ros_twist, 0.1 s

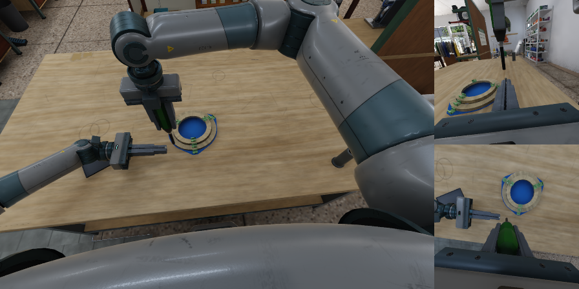R 470 108 229, 2 1 -100, 0 -100 -1, 34. L 469 152 83, 0 -99 -14, -100 0 4, 2. Camera 122 -5 680, 50 -6 -86, -11 -99 0

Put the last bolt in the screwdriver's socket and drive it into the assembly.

right_twist: {linear: {x: 0.000, y: 0.000, z: 0.000}, angular: {x: 0.00, y: 0.00, z: 0.00}}
right_gripper: {position: 0.024}
left_twist: {linear: {x: -0.002, y: -0.031, z: 0.017}, angular: {x: 0.00, y: 0.00, z: 0.00}}
left_gripper: {position: 0.000}
